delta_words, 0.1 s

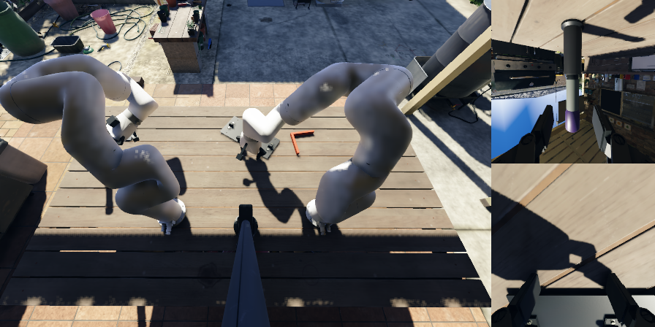R 26 774 465, 0 100 0, -82 0 57, 89. L -617 630 431, -72 26 -65, 67 0 -74, 56. Camera 788, 0 89 46, 100 0 0

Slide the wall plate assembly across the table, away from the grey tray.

R right 4 away 5 ccw 1 L right 0
